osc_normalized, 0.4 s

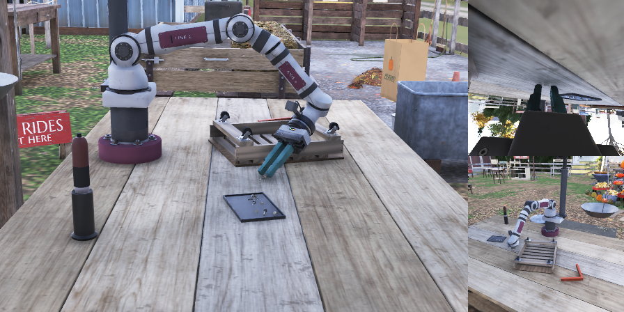R 364 -177 19, -57 -57 -59, 71 -71 0, 15. Camera 271 -1607 475, 1 96 -28, 100 0 2

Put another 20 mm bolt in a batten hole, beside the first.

[-0.006, -0.006, -0.023, 0.000, 0.000, 0.000, 0.62]
